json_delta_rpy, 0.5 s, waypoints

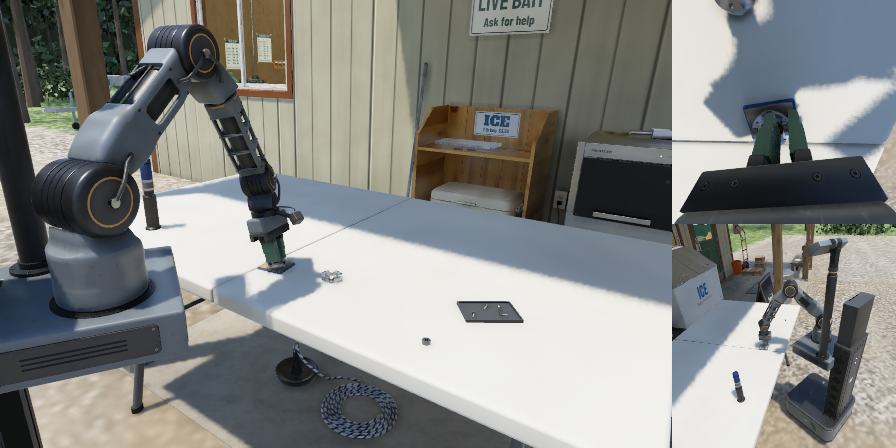R 417 239 41, 14 -17 -98, -76 -65 0, 13. Base. Camera 154 -773 475, 37 87 -32, 92 -39 0

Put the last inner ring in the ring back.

{"arm": {"position": {"x": 59.5, "y": -101.6, "z": 28.3}, "rotation": {"roll": 4.8, "pitch": 9.4, "yaw": 28.9}, "grip": 0.30}}
